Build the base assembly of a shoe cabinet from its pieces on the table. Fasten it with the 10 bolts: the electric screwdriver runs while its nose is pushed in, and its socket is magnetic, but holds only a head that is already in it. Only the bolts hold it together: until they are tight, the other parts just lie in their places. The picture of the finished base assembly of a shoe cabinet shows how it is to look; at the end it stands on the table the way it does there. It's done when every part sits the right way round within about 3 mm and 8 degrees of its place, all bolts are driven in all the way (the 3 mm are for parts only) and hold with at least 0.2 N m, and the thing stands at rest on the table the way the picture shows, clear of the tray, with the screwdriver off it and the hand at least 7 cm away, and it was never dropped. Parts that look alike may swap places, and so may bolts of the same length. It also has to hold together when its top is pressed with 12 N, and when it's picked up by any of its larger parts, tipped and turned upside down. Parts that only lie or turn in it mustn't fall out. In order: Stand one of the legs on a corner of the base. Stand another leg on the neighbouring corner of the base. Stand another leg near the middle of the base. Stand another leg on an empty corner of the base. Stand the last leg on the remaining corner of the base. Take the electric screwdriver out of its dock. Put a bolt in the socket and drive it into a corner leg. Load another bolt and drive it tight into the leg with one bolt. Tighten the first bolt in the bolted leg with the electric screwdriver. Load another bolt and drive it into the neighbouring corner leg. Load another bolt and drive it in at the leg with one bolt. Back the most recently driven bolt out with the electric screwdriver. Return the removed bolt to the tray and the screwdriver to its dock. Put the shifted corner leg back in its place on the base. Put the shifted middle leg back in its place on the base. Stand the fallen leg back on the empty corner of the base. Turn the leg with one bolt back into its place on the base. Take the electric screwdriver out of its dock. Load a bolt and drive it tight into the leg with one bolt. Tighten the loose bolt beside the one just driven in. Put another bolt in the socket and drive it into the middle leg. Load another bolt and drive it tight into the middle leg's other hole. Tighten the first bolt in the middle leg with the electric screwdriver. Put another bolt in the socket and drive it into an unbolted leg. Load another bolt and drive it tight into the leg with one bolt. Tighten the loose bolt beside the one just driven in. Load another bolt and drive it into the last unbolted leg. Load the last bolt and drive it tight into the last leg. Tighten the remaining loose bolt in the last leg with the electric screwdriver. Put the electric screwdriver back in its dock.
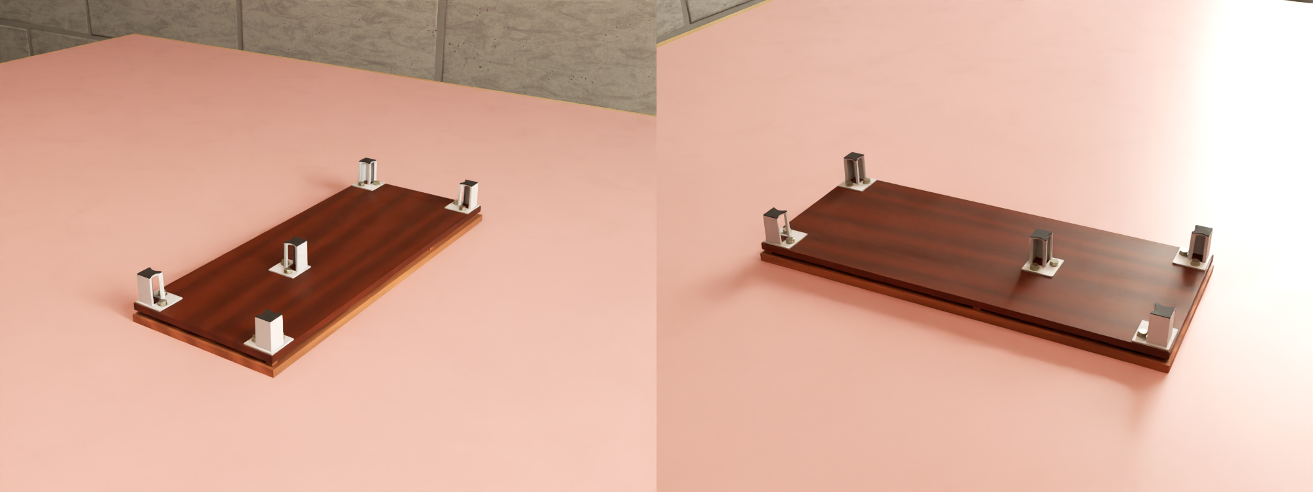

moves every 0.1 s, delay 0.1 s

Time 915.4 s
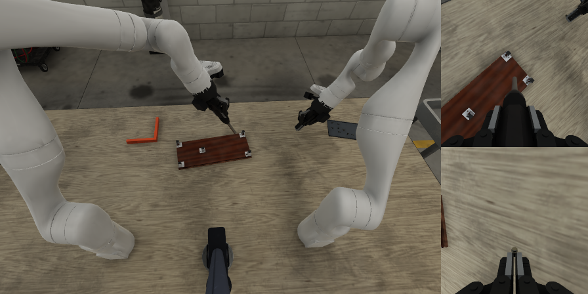C557 R581681396455589489584546527002e592548360 L498638379541591508580468450028e413530325

R463497492513475511500
R463496493513476511500
R464496493514477511500
R465497492514477512500
R465499492515478512500
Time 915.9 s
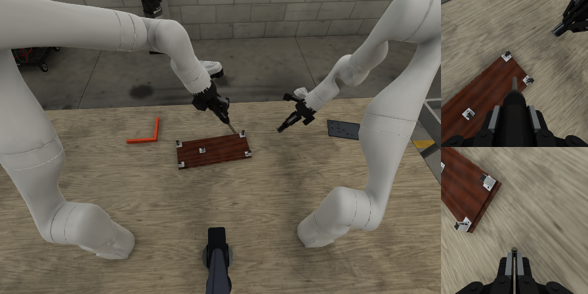C557 R560679392444581486552548571002e595548359 L498638379541591508580468450028e413530325

R465499492515479511500
R466498493516479511500
R466496494517480512500
R466497493517481512500
R466498493517481511500e508510507
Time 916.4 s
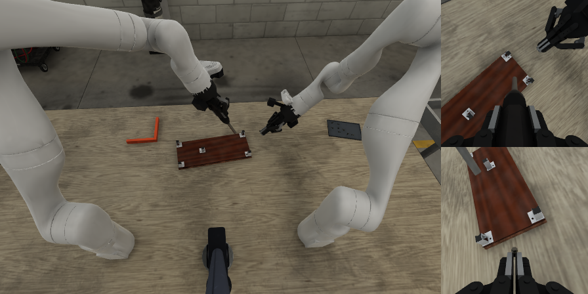C557 R541677388434573484509529595002e601551360 L498638379541591508580468450028e413530325

R468500493515484510500
R470502493513487509500
R475504494510491507500
R479506495506494504500
R486507496503497502500
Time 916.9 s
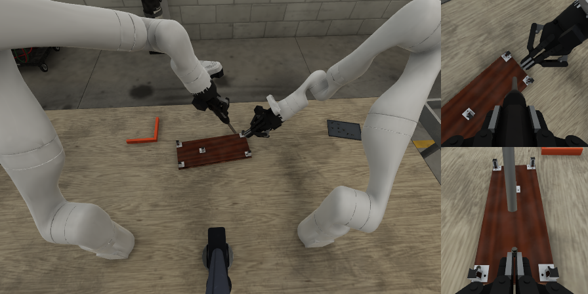C557 R525678384426566483479502598002e605557365 L498638379541591508580468450028e413530325

R492505498
hold
R499500501
hold
hold
hold
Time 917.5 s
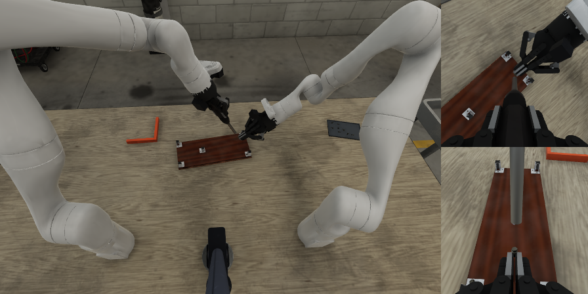C557 R521680383426565483477499597002e605560367 L498638379541591508580468450028e413530325

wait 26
L500500500
L501502500
L503504500
L504506500
L504507501
L504509501
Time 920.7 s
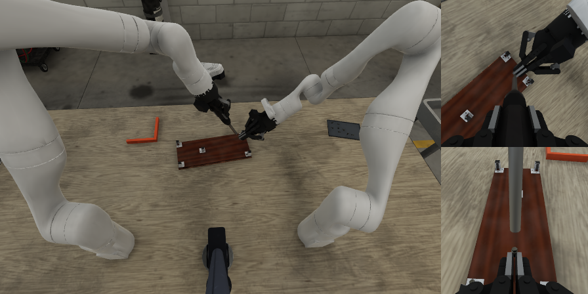C557 R521680383426565483477499597002e605560367 L500640379541591508580468450028e415531327

L505508501e501504509
L505507501
L503504501
L502503500
L502502500
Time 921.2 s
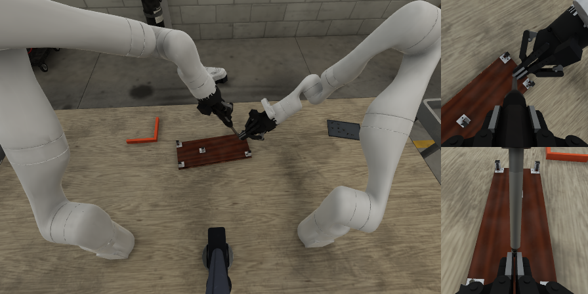C557 R521680383426565483477499597002e605560367 L502644380541591508580468450028e415533330

L501502499
L500501500
L500501500501501500500
L500500500504509501500
L500499500508519502500
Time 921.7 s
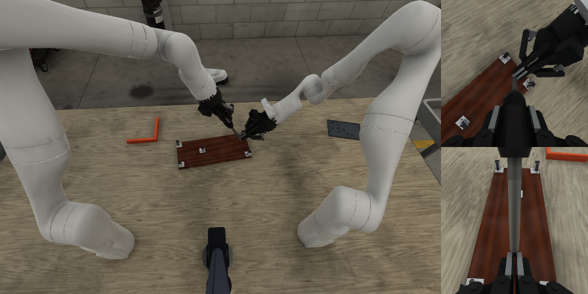C557 R521680384426565483477499597002e605560367 L502645379541591508579469448028e416533331

L500499501510524502500
L500500501511524502500
L500500500511524502500
L501499500511524502500
L500499501509520502500
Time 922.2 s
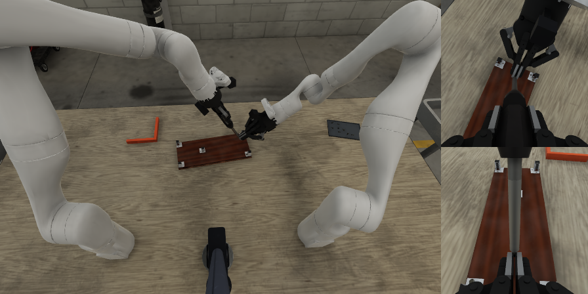C557 R521680384426565483477499597002e605560367 L502645379541591508550485414028e413534334

L501499501506513501500
L500499501499498499500
L500500500493484498500
L500500500490476497500
L500499500490475497500
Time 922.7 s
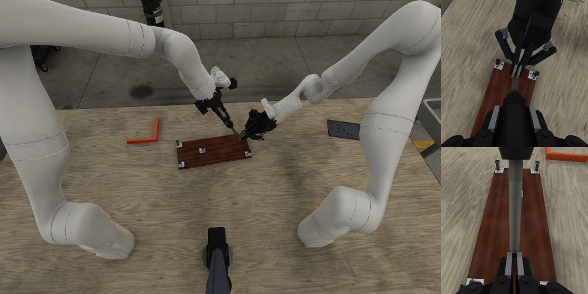C557 R521680383426565483477499597002e605560367 L502645380541591507550485415028e412535336

L500499501490475498500
L500499501490476498500
L499499501490476498500
L499499501490475497500
L500499500490475498500
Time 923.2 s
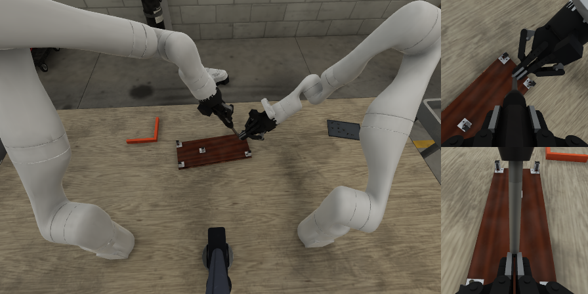C557 R521680384426565483477499597002e605560367 L502645380542591508582466454028e417533331

L500499500490475498500
R500500499 L499499500490476498500
L499500500491477498500
L499500500494485499500
hold
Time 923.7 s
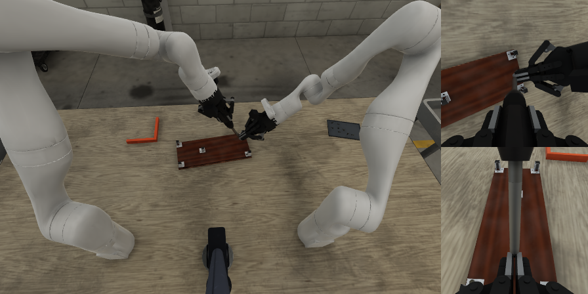C557 R521680383426565483477499597002e605560367 L502645380542591508591459495028e420532328

L499500501501499500500
L499500501501499500500
hold
L500499501
hold
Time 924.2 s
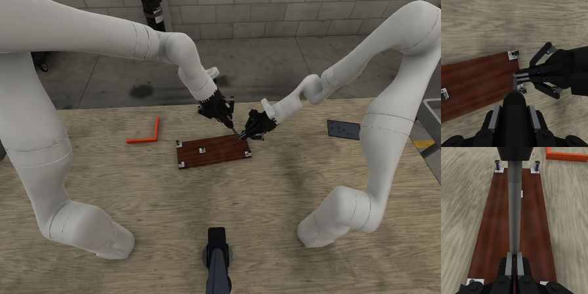C557 R521680383426565483477499597002e605560367 L502645380542590509591458498028e420532328

hold
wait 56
R500500500500500500507
hold
hold
hold
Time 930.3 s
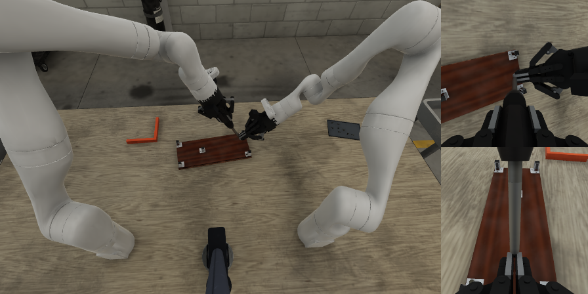C557 R521680383426565483477500597014e605560367 L502645380541591510591459498028e420531327

R501500501
R503499501
R505498502500499500500 L500499499
R506496502500497499500 L499497499499500500500
R506496502501494498500 L495494499
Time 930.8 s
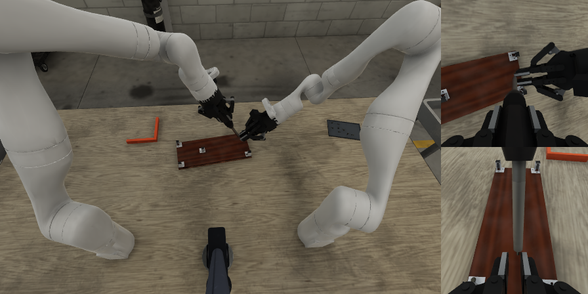C557 R522679384426565483477499597013e606560367 L502646380541591510591459498028e420531327

R502497500502487496500 L489489500
R498499500503480495500 L481486499
R491500498502472494500 L471485498
R488502497501468495500e452515521 L465486498
R485502496499466497500 L469489498499500501500
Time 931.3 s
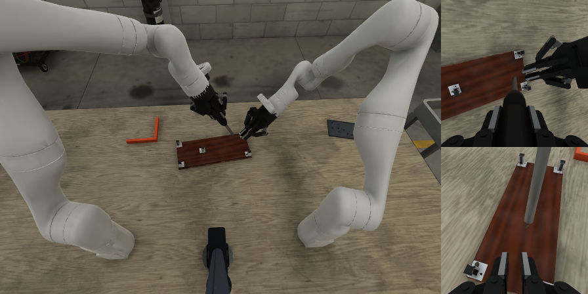C557 R522678384438570466450498587013e594559370 L494640379541591509591459498028e415529322

R486504496497467499500 L480492497499500503500
R487504497495468501500 L497496497498500505500
R487505497493471503500 L512499498498499506500
R489509497493477504500e478548525 L526503497498499508500
R492514496494483504500 L535505498498498510500
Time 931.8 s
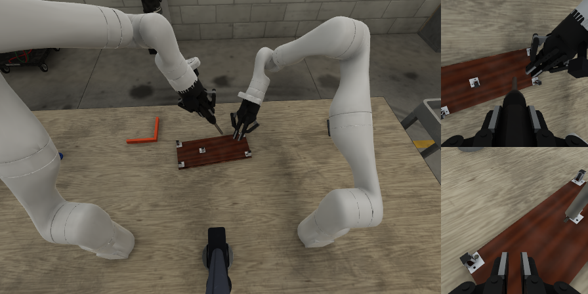C557 R514680382469567432409501542013e572581385 L489637378535594507594465500028e417528320

R496518498496489502500 L544507497497498511500
R496519499498494501500 L548507497497498512500
R498517500499498501500 L551507496497498512500
R500513500 L551508496498498512500
R500508499500500500500 L546510496498499511500
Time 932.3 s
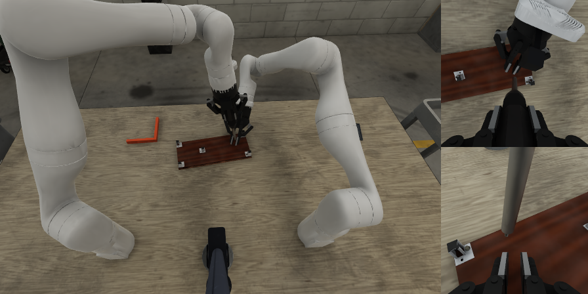C557 R513688382477562425404499529013e568593390 L512640376514599502599486505028e444539332

R500505499 L539511496498499509500
L527512498499499506500
L517514498500499503500
L508511500500500501500e508509506
L503508500
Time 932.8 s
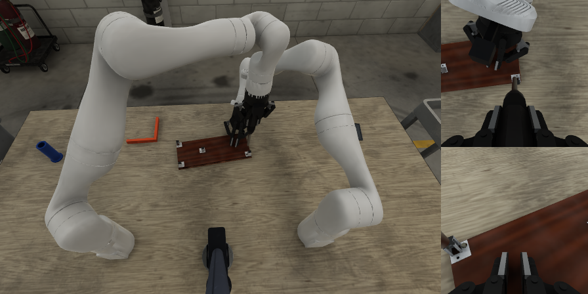C557 R513690381477562425404500529013e568593390 L527646375501600500600499507028e460549336

L500503501
hold
hold
hold
hold
hold
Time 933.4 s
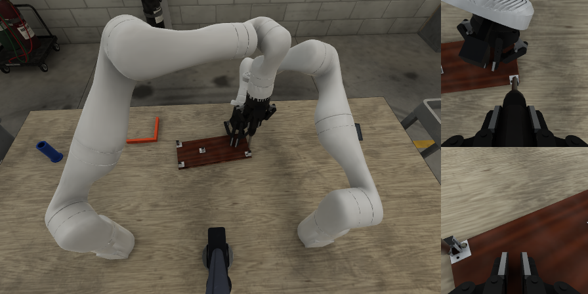C557 R513690381477562425404500529013e568593390 L527648375501600500600499506028e460551338

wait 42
L500500499
L501502499
L501504499
L500507499
L500509499
L501508498
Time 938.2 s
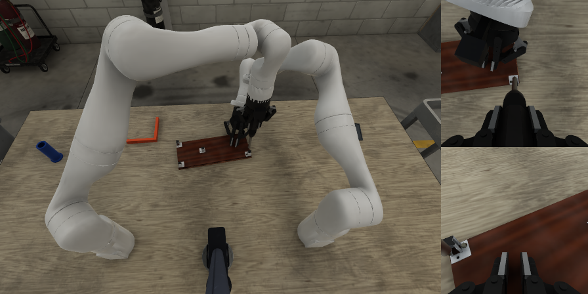C557 R513690381477562425404500529013e568593390 L528650374501600500600499506028e461551338

L501507498
L501506498
L500504499
L501501499
L501500500
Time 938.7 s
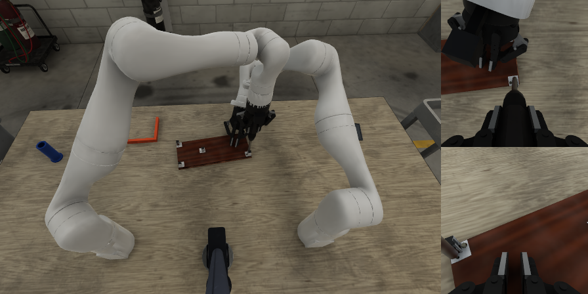C557 R513690381477562425404500529013e568593390 L528654374501600500600499506028e462552338

L500501500
L499502501
hold
L500500500
L500500499
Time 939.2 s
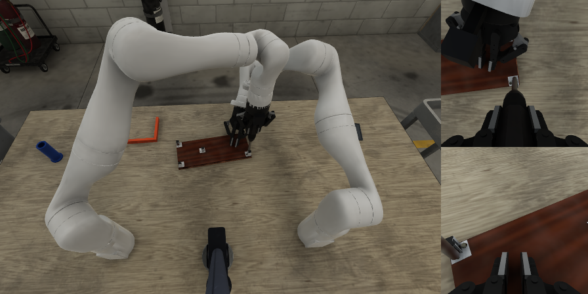C557 R513690381477562425404500529013e568593390 L528655374501600499600499506028e462552338

L500499498
L500498498
L501498499
L501500500
L500500501
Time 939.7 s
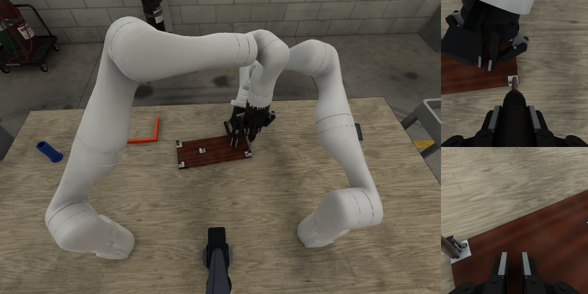C557 R513690381477562425404500529013e568593390 L528655373501600500600499506028e462552338

L499499501
L499499501
hold
L500500500
hold
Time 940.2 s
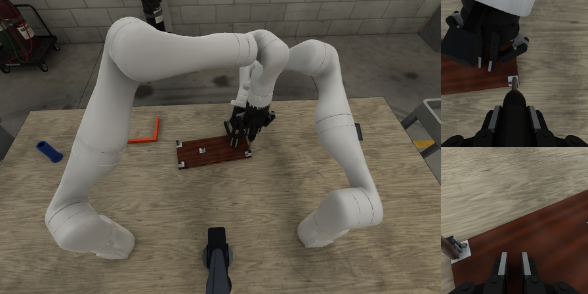C557 R513690381477562425404500529013e568593390 L528655373501600500600499506028e462552338

L500501500
L500501500
hold
hold
hold
